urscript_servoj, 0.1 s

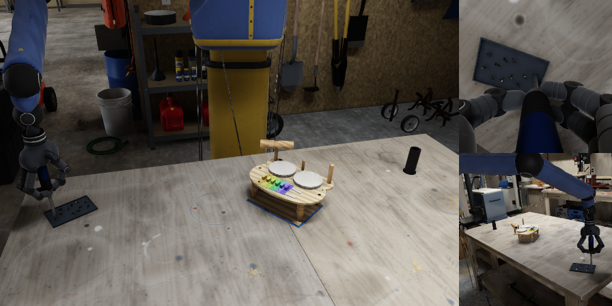R joints 85 52 -115 72 -62 3 144, 824 -581 110, 1 -3 -100, 86 -52 2, 14, tips 0 -21 158, 15 15 159, -15 15 159. Torso joints 872. Base. Camera 1749 16 793, -87 -3 -50, -4 100 0
servoj([1.4891, 0.8992, -2.0049, 1.2623, -1.0778, 0.0577, 2.5144])
rq_move(232)
set_thumb([0.000, -0.021, 0.158])
set_index([0.015, 0.015, 0.159])
set_middle([-0.015, 0.015, 0.159])
set_torso([0.872])
set_base([0.000, 0.000, 0.0000])

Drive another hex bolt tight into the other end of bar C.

servoj([1.4858, 0.8988, -2.0037, 1.2621, -1.0749, 0.0556, 2.5146])
rq_move(254)
set_thumb([0.000, -0.004, 0.148])
set_index([0.015, 0.002, 0.152])
set_middle([-0.015, 0.002, 0.152])
set_base([0.000, 0.000, 0.0001])
